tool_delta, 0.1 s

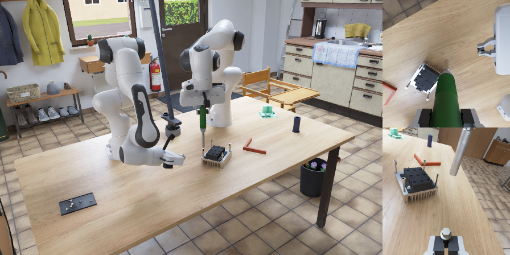R -68 701 1217, 87 30 39, 47 -24 -85, 4. L 36 496 1265, 0 100 -2, -99 0 -16, 30. Camera 845, -1 41 91, 100 3 0

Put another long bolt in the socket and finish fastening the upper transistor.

R514501551497511516501 L500500499500500500470
